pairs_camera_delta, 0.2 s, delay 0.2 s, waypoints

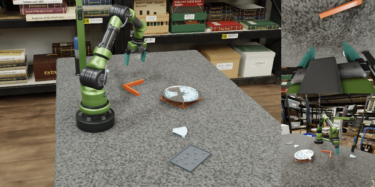R -33 -184 1942, -14 78 62, -86 21 -46, 94. Camera 1534, 1 -90 -43

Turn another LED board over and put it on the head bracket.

position x=-80 y=-16 z=+50 rotation rx=+3.3 ry=-6.8 rz=-1.0
